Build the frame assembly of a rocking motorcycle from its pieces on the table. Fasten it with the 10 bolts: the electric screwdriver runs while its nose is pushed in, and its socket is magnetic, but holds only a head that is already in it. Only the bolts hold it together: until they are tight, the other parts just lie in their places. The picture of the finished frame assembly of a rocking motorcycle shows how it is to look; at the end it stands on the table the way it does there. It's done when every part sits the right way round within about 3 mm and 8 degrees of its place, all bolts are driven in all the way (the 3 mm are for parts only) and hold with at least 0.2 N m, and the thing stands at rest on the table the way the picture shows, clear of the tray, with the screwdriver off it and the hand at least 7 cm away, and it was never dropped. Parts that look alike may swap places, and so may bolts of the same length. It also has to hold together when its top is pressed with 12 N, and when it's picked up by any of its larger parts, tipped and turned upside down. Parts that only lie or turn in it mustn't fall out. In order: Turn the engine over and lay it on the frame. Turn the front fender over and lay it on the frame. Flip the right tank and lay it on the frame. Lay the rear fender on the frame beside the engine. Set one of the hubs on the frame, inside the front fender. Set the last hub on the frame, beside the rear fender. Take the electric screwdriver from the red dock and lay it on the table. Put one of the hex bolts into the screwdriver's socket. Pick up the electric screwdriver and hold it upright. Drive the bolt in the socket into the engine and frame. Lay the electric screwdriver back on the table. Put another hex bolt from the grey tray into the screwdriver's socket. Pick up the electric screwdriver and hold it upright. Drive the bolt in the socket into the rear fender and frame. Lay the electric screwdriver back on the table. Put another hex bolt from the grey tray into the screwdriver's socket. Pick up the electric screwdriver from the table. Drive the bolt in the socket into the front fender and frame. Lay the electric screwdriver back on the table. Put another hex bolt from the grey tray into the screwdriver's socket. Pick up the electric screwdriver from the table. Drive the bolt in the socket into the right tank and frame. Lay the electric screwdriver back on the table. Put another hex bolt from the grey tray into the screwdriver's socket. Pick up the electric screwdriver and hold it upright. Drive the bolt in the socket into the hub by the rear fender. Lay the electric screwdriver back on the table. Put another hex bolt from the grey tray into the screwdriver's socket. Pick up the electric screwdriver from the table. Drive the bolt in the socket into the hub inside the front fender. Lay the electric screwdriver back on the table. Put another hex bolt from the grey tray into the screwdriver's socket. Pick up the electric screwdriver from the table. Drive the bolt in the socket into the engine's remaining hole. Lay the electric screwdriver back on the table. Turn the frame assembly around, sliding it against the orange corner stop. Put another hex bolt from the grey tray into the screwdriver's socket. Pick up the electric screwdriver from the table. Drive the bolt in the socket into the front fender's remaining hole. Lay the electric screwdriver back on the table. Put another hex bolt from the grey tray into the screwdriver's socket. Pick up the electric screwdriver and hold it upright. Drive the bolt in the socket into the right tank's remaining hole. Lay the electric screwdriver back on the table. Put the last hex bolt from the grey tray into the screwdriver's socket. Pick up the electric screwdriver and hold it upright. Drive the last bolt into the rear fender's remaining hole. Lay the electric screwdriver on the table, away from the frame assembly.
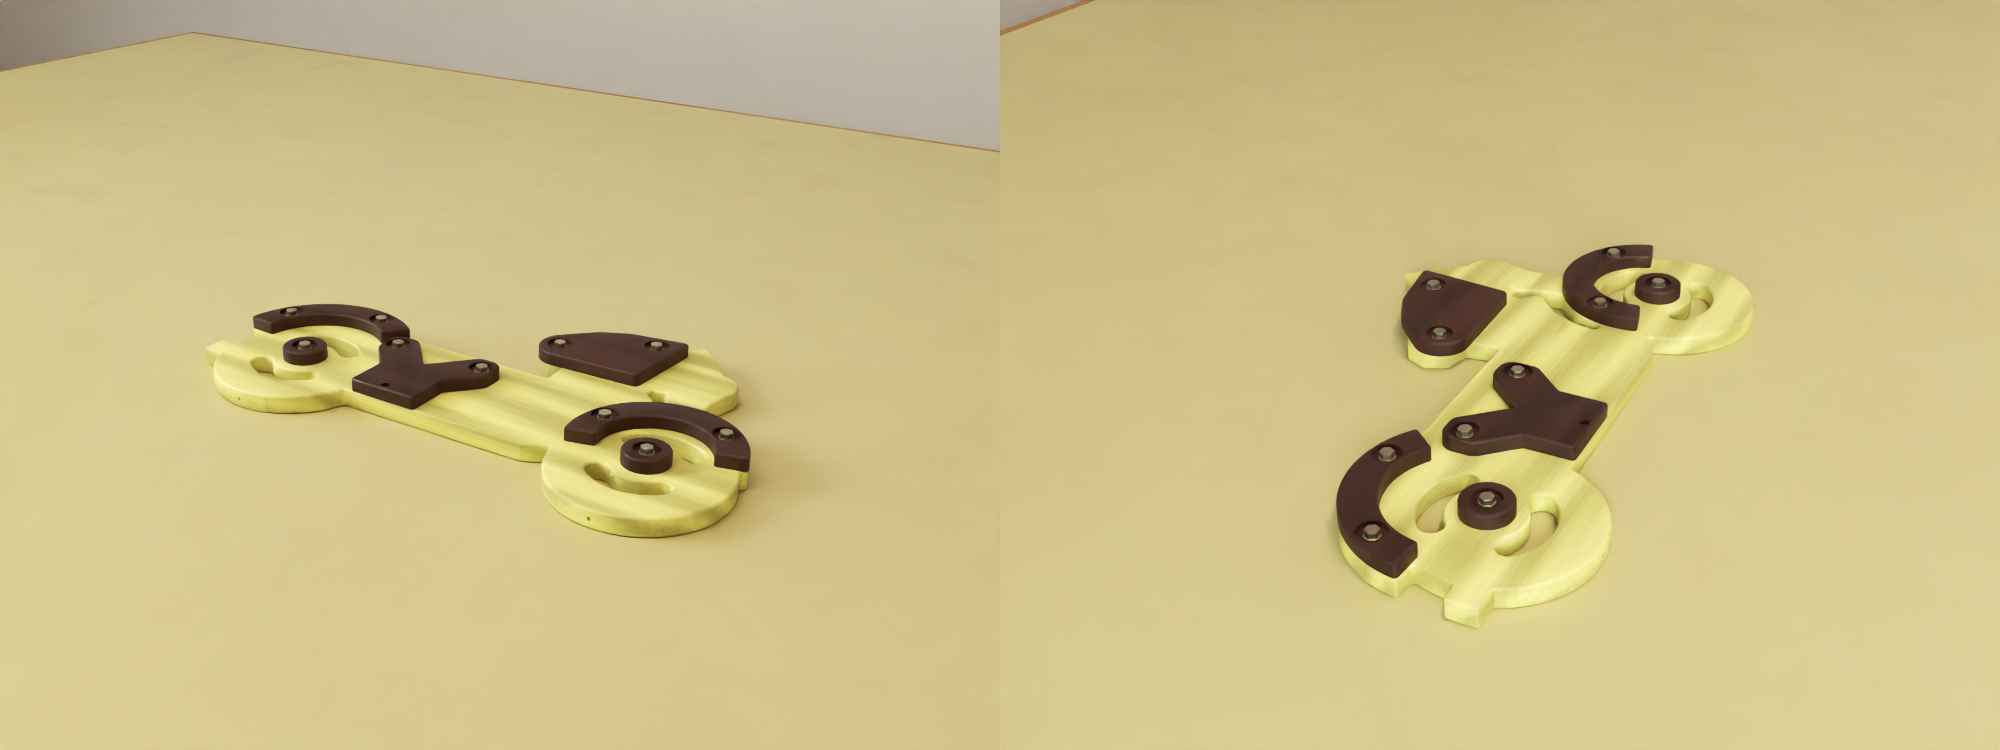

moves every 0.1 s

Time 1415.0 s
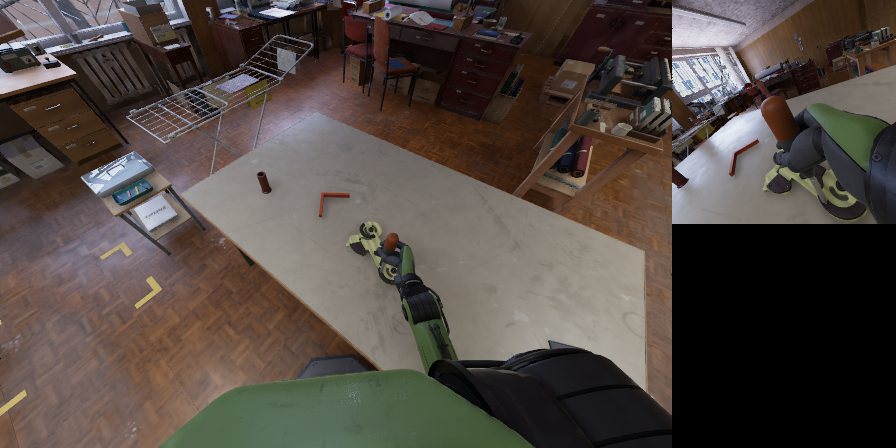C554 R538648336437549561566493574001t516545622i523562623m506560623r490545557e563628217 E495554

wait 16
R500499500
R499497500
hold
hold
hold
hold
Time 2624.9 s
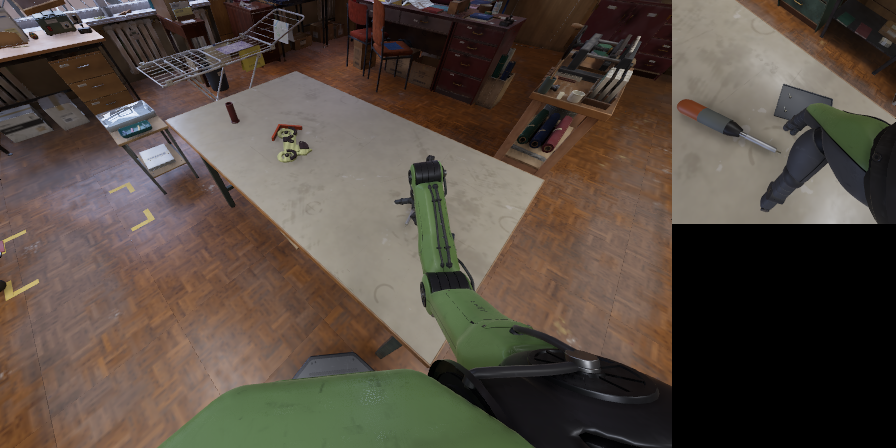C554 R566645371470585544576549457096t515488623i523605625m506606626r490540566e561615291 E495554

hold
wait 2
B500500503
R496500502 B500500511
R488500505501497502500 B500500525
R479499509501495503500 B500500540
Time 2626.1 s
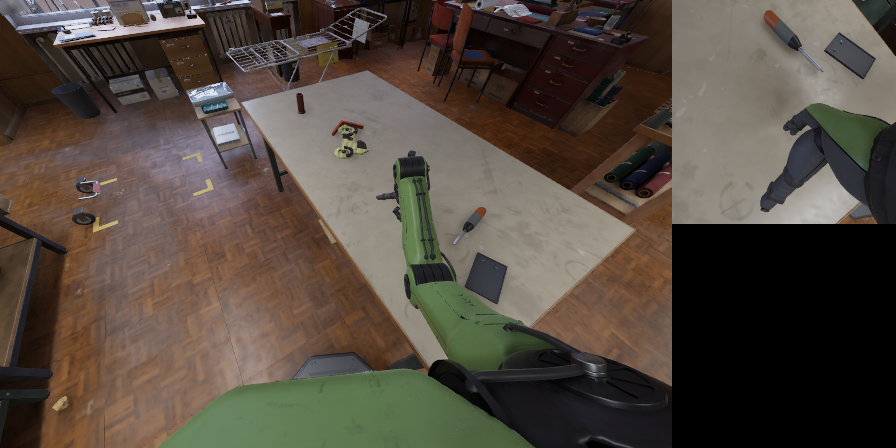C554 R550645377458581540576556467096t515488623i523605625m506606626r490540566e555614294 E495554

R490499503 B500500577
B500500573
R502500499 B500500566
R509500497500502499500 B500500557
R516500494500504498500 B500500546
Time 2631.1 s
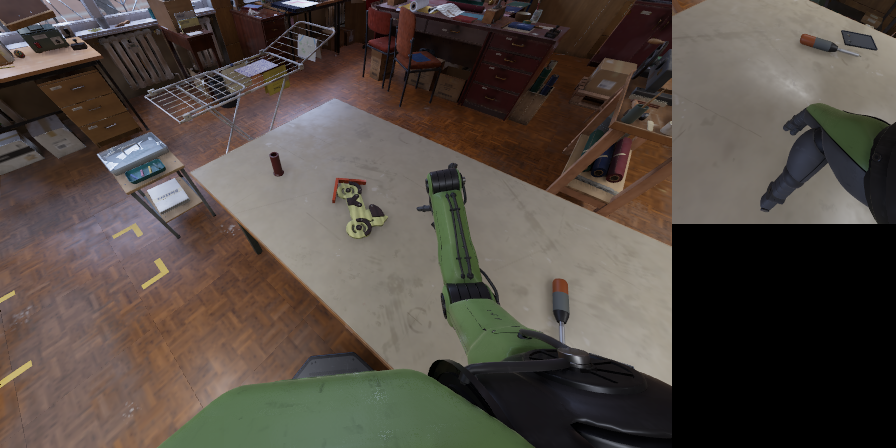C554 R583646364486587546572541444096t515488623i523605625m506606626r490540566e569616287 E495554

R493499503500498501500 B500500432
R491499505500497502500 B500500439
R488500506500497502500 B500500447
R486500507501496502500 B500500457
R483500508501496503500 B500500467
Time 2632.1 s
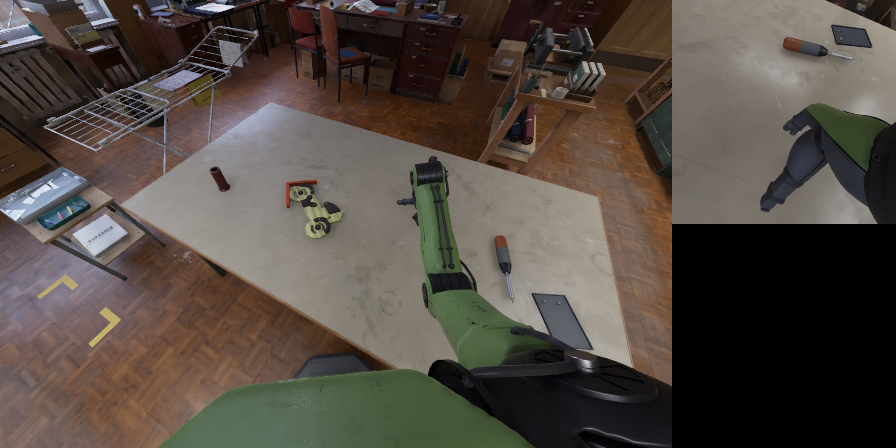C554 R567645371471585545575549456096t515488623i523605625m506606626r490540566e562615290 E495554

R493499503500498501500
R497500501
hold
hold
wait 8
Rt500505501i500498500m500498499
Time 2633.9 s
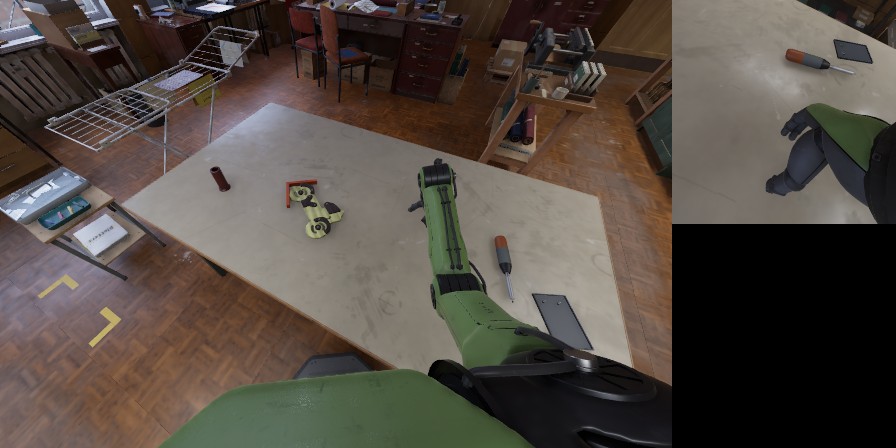C554 R577648368475589538581541458070t515506624i524591625m506591625r490540566e567615289 E495554

R547508486494495492500t500505500i500498500m500499500
R548506484493495492500t500509499i500498500m500499500r500501498
R548504483493494492500t500510499i500499500r500500497
R548503482493494492500m500498500r500500497
R548502481492495492500i500496500m500496500r500500497
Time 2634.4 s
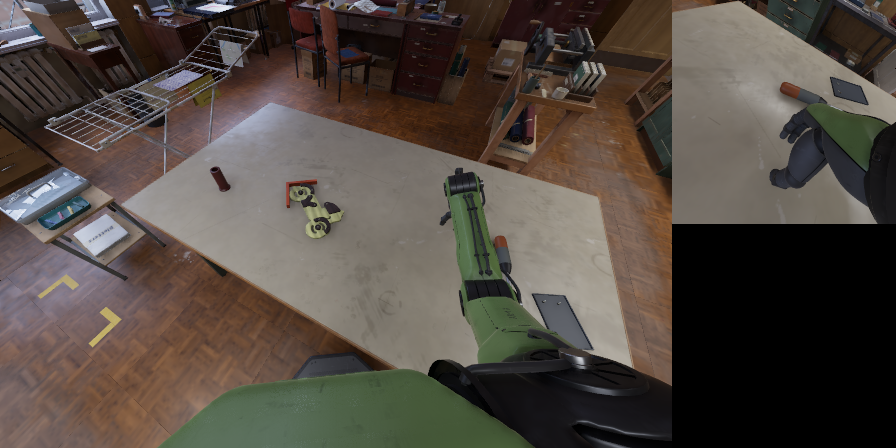C554 R602651360485596525590524463052t515518624i524584625m506586625r490540563e581612285 E495554

R547500480492495492500t500494501m500496500r500500503
R547499479492495492500
R546498478492496493500
R547496478492496493500m500499500
R544494479492496493500
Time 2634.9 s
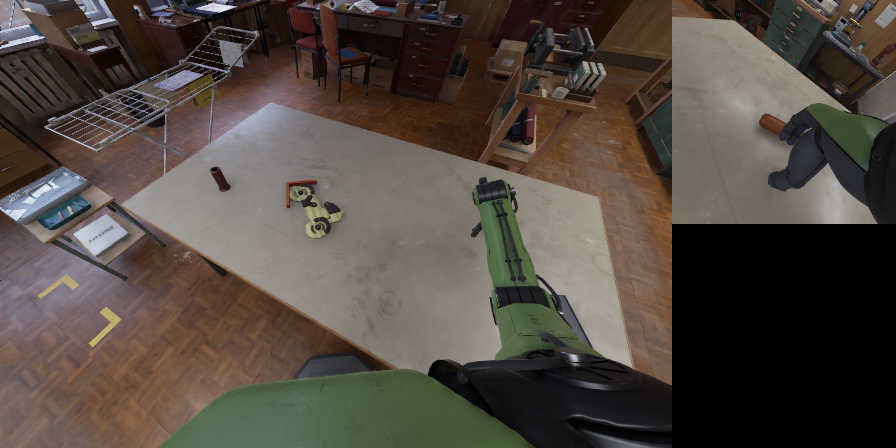C554 R627651350496599510595507468054t515513625i524581625m506582625r490540566e593607280 E495554

R541494479492496494500
R532497483493496495500
R523501487496497497500
R512503492498499498500
hold
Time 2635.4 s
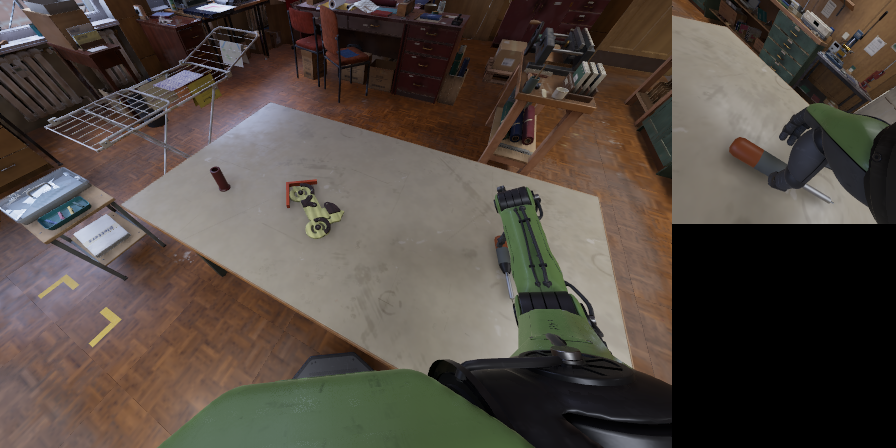C554 R642650342503600500596497473054t515513625i524581625m506581625r490540566e599604276 E495554

hold
R500499500
hold
hold
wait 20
R500502500
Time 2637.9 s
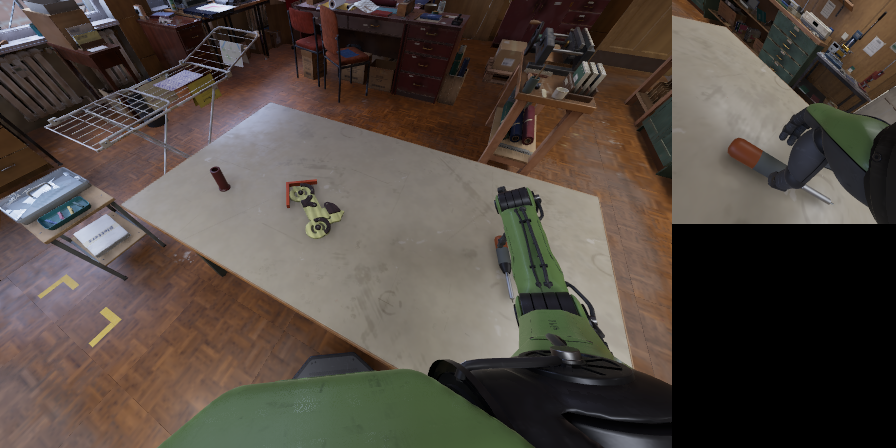C554 R643650342504600500596496473054t515513625i524581625m506581625r490540566e599604276 E495554

R500509500500499501500
R500517501
R500523500501499502500
R499524500502500502500
R499520500
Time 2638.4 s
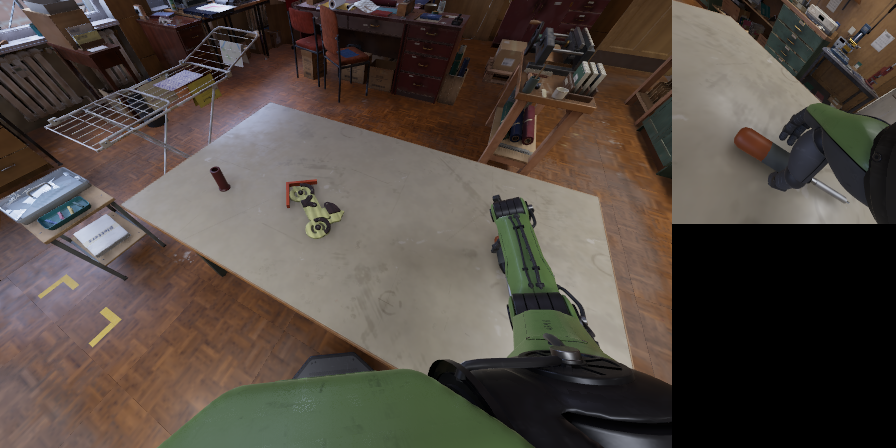C554 R642660342501600502597500474054t515513625i524581625m506581625r490540566e597606276 E495554

R500513500501499501500
R500507500
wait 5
Rt500501500i500499500m500499500
Rt500505500i500495500m500495500
hold
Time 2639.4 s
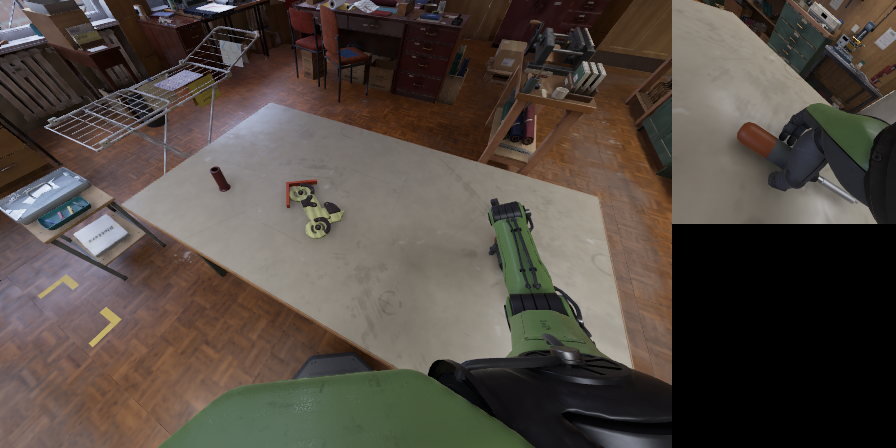C554 R642663342500600502597500475051t515514625i524580625m506580625r490540566e596606276 E495554

Rt500505500i500495500m500495500
Rt500504500i500495500m500495500
Rt500504500i500495500m500495500
Rt500504500i500495500m500495500
Rt500505500i500495500m500495500
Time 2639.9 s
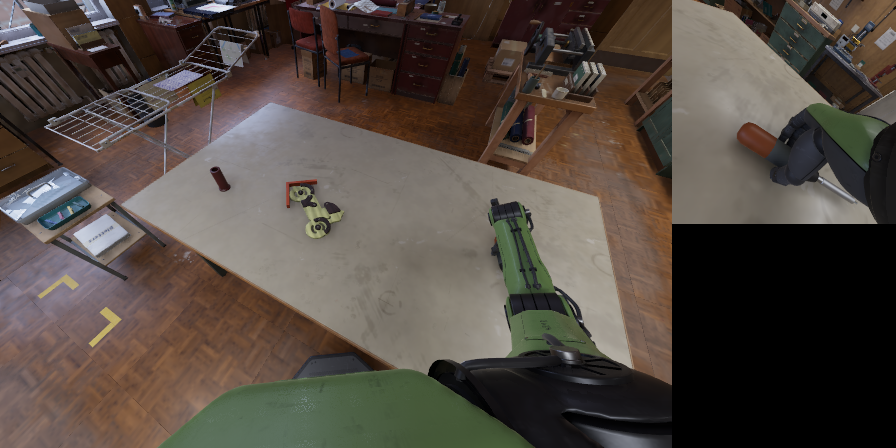C554 R642663342500600502597500475036t515521625i524572625m506572625r490540566e596606276 E495554

Rt500505500i500498500m500495500
Rt500505500i500501500m500501500
Rt500506498i500496499m500496498
Rt501517495i499489497m500491496r500500498
Rt502526491i498484496m500485495r500500497
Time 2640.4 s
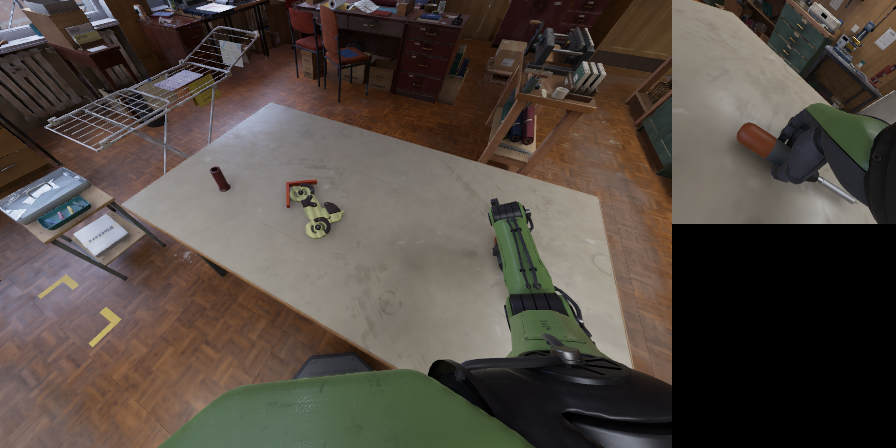C554 R642663342500600502597500475030t515525624i524570625m506570625r490540566e596606276 E495554

Rt503528490i498484495m499484494r500500497
Ri498484496m499485495r500500497
Rr500500497
Rr500500497
Rr500500497
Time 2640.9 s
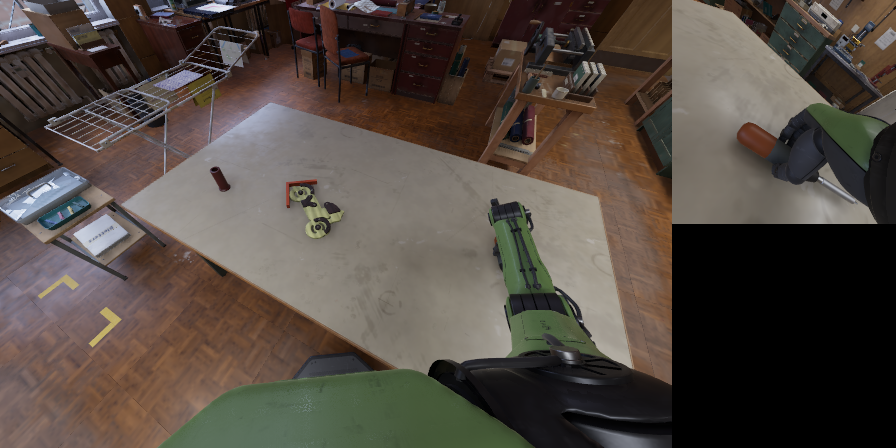C554 R642663342500600502597500475029t515526624i524569625m506569625r490540560e596606276 E495554

Rr500501497
hold
Rr500501498
Rr500501498
hold
Rr500501499
Rr500501500
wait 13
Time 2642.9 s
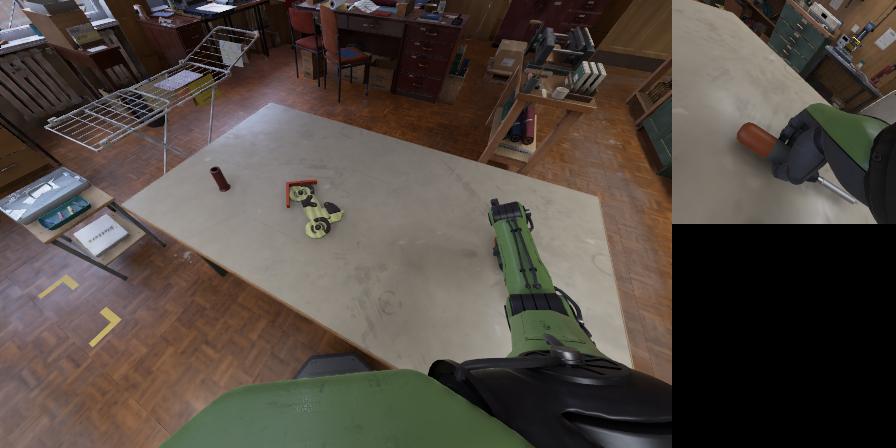C554 R642663342500600502597500475029t515526624i524569625m506569625r490543556e596606276 E495554

hold
hold
hold
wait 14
R501491501500501499500
R504480503500501498500
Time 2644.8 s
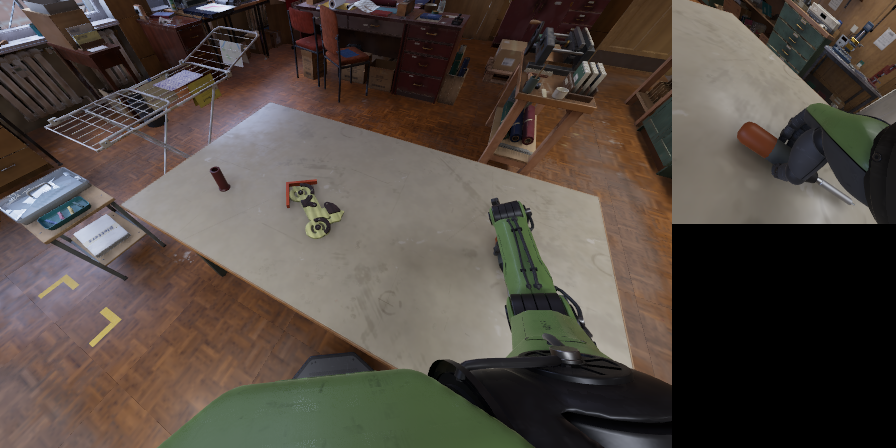C554 R643661342501600502597500474029t515526624i524569625m506569625r490543556e596606276 E495554

R512470508504501496500
R520467513509501494500
R524469517513501492500
R524473520516499492500
R520476521517497492500
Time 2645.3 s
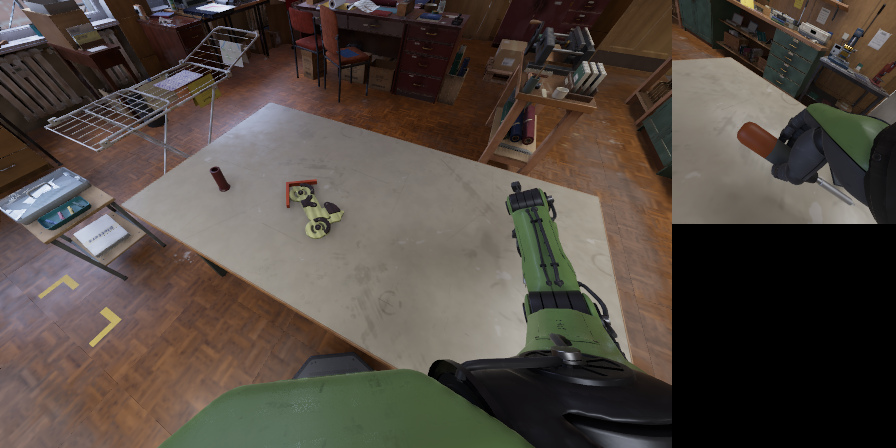C554 R654646351512597522596494474029t515525624i524569625m506569625r490543556e602601276 E495554

R517476521517496493500
R512476521517495494500
R508477520516494494500
R503480518516492494500
R500481517515491495500
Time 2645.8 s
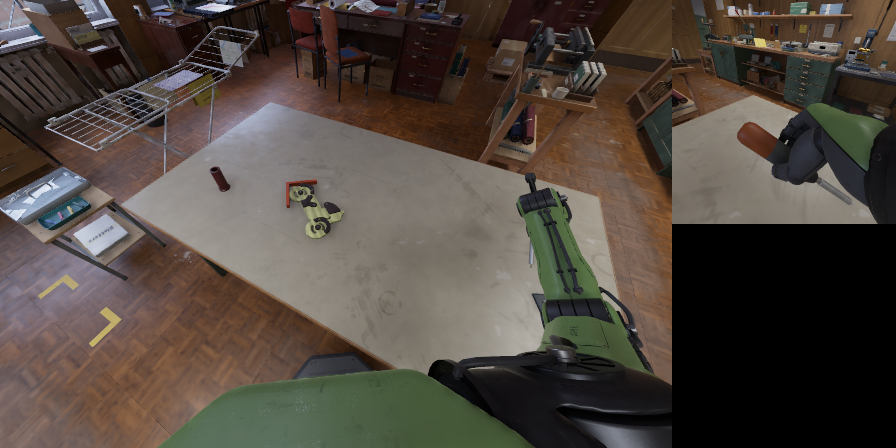C554 R659635362518584551598490482029t515525624i524569625m506569625r490543556e606599271 E495554

R496484515514490495500
R492484513513488496500t503528491
R488487510512487496500
R487489508512486496500
R486491505511485497500
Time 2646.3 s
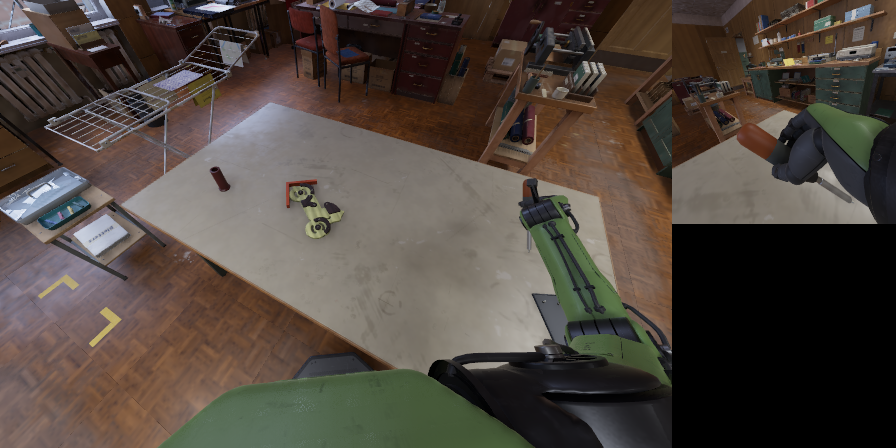C554 R654629368511571570599485499029t514525624i524568625m506569625r490543556e611597263 E495554

R484492503509484498500
R484493501509484499500t504529490
R485493500508484500500
R486494499508483501500
R487494497507483503500
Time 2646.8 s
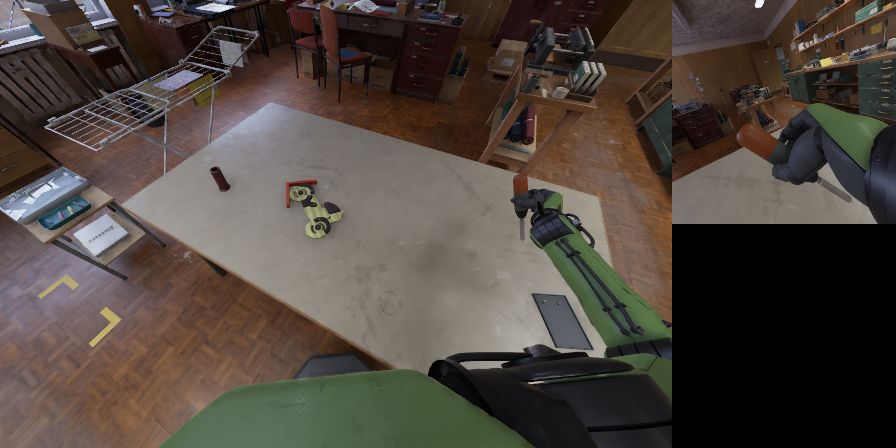C554 R646625369489559580595482526029t514525624i524568625m506568625r490543556e617591253 E495554

R490494496507484505500
R492493496507484506500
R495493495507485508500t505529490
R497492494507486510500
R499492494508488511500
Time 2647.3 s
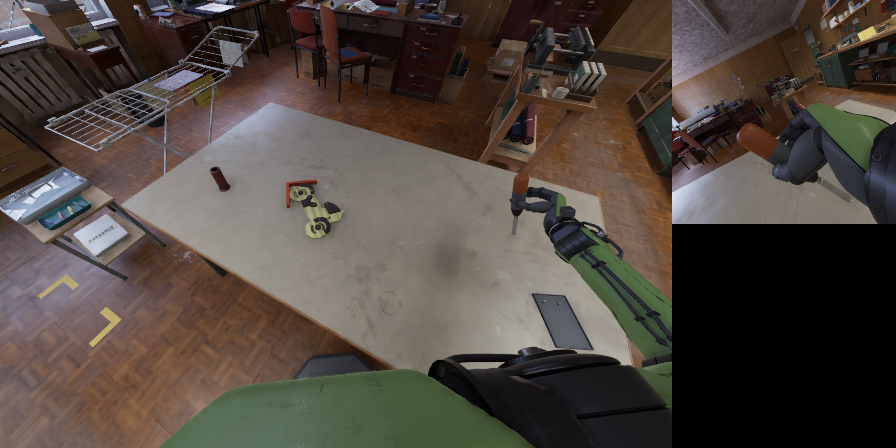C554 R642621367458543580586490551029t514525624i524568625m506568625r490543556e621584250 E495554

R500492494508489512500
R499493493509490512500
R497494493509491513500
R493496492509491513500
R490496490508490513500
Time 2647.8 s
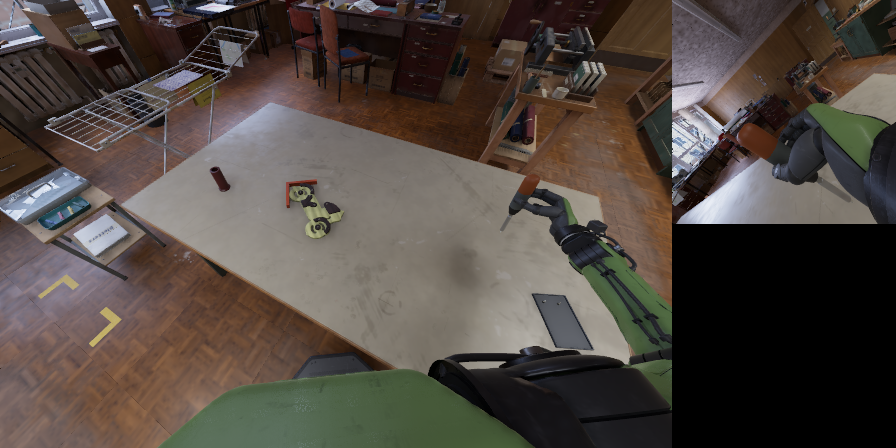C554 R640618363437518575576499564028t514525624i524568625m506568625r490543556e620587251 E495554

R487498488507490513500
R485501485507489513500
R485509483506491513500
R485518482504494513500t506529490
R488521485502497510500
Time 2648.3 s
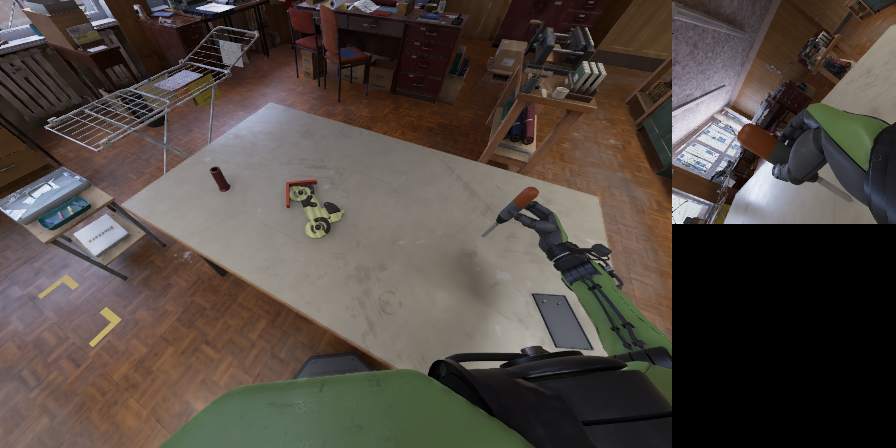C554 R632623354425495565565510576028t514525624i524568625m506568625r490543556e616594251 E495554

R492519490501500505500
R496512495501501502500
hold
hold
hold
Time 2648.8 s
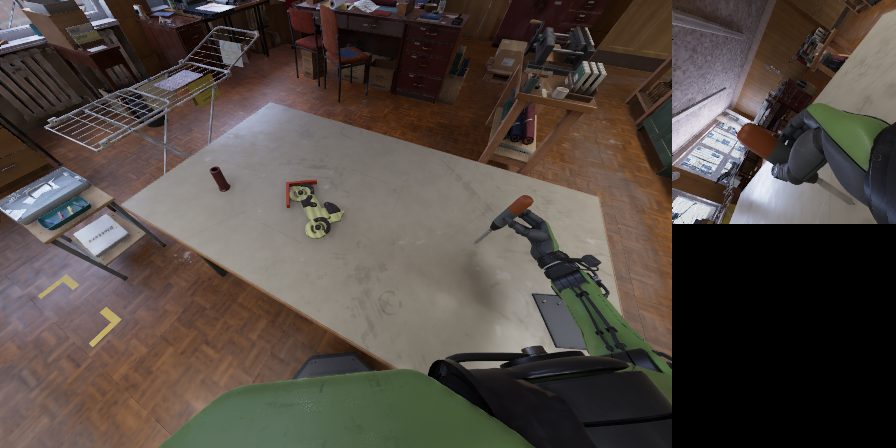C554 R631627353425492566565511575028t515525624i524568625m506568625r490543556e613598251 E495554

hold
Rt504529490
hold
hold
hold
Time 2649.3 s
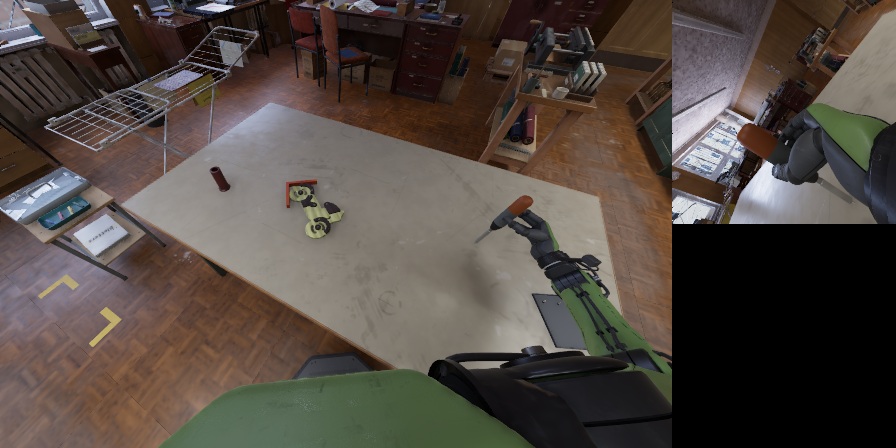C554 R631627353425492566565511575028t514525624i523568625m506568625r490543556e613598251 E495554

hold
hold
Rt505529490
hold
hold
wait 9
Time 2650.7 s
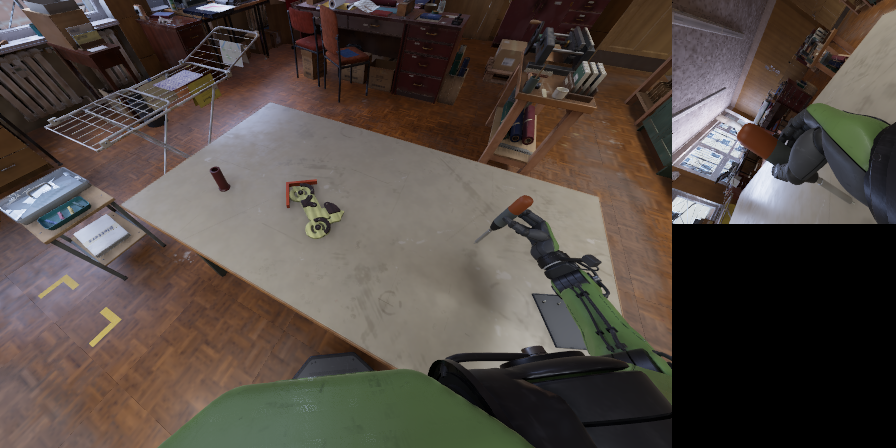C554 R631627353425492566565511575028t515525624i523568625m506568625r490543556e613598251 E495554

hold
hold
hold
R499501500
R499503500500501499500
R499504500
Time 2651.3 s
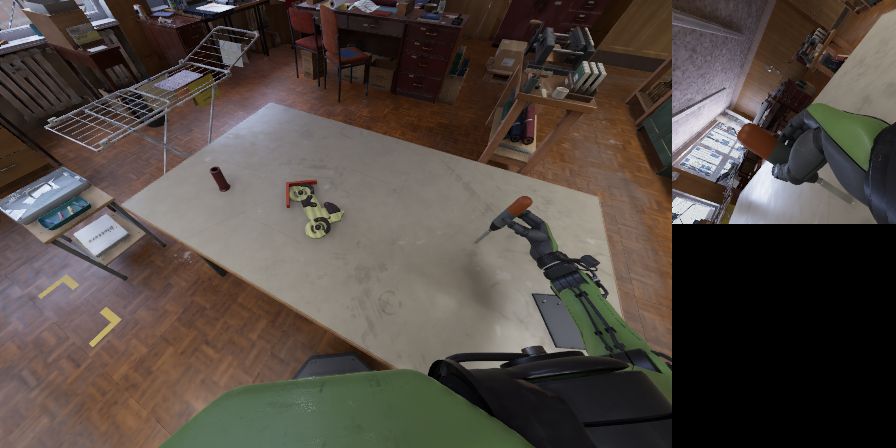C554 R631628353425492566565511575028t515525624i523568625m506568625r490543556e613598251 E495554

R499502500500501499500
Rt503515496i499493498m500493497
Rt499500500i500499500m500499500
Rt500499500i500501500m500501500
Rt500498500i500503500m500503500
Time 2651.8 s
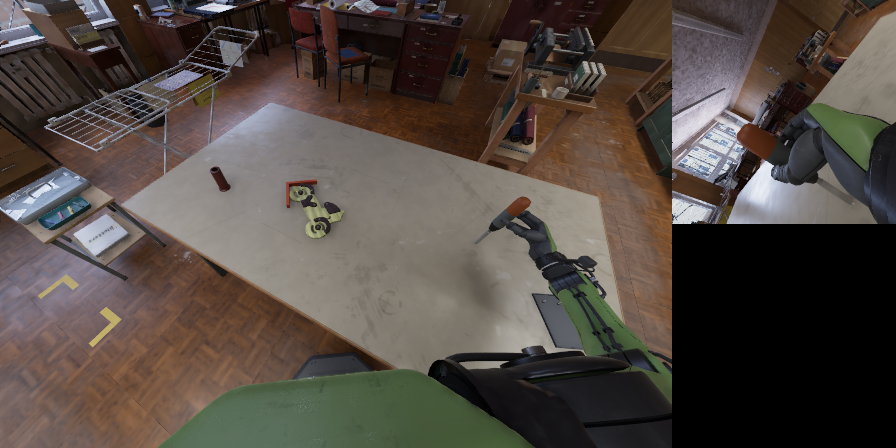C554 R631628353426493567566510574031t515523624i524569625m506569625r490543556e613599251 E495554

Rt500498500i500503500m500503500
hold
Ri500501500m500501500
hold
R500500500499500499500i500499500
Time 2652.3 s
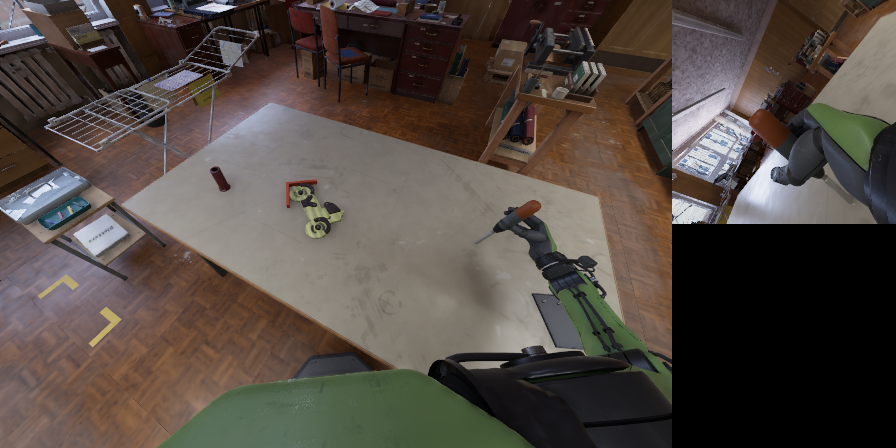C554 R631628353426493567566510574037t514521625i524572625m506572625r490543556e613599251 E495554

R499500501497500498500i500499500r500499502
R498500501496500497500
R498500502496501496500r500499502
R498500502496501496500
R498500502495500496500r500500501
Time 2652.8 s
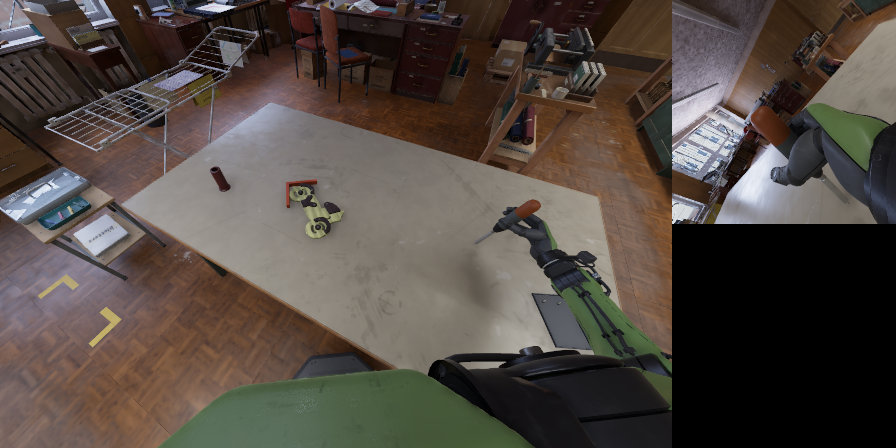C554 R631629354426501568567511573037t514521625i524572625m506572625r490542558e615596248 E495554

R498500501495501496500
R498500501496501496500
R498500502496501496500
R498499502496501496500
R498499501496501496500
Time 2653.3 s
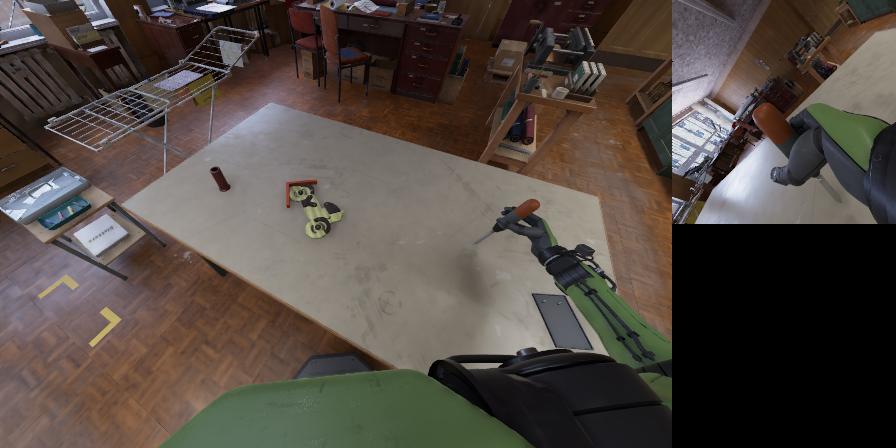C554 R630629354428512568569512571037t514521625i524572625m506572625r490542559e618592246 E495554

R497500501496501496500r500500499
R497500501496501496500
R498500501496501496500
R498500501496501496500
R498500502496501496500
